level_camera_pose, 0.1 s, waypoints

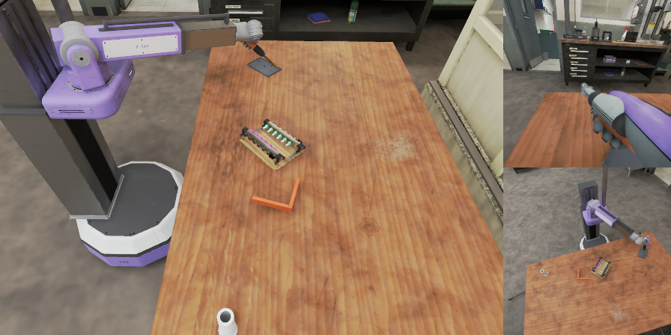R -63 813 1490, -51 83 23, 39 -1 92, 0, tips 65 95 80, 22 32 68, 5 31 69, -11 30 69, -28 37 72. Base. Camera 1655, 0 75 66, 100 0 0
R484703622449583523539499592000t500500500i500500500m500500500r500500500l500500500 B500500500

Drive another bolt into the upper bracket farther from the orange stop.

R484700618448580529544496590000t499501500i500501494m500501493r500502496l500499498
